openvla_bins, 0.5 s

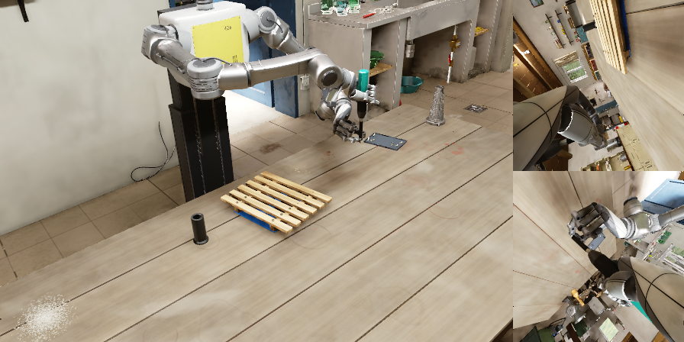R 395 -224 1431, 97 25 -3, 3 -2 100, 0, tips 25 83 120, 25 78 91, 6 49 78, -12 46 77. L 349 -106 1528, 63 57 -53, 76 -34 55, 0, tips 19 -44 121, 20 -57 123, 7 -48 68, -11 -47 60. Base. Camera 876, -7 -86 -50

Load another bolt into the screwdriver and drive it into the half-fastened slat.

129 127 130 127 118 123 0 128 128 128 128 128 128 128 128 128 128 128 128 128 128 128 128 128 128 0 128 128 128 128 128 128 128 128 128 128 128 128 128 128 128
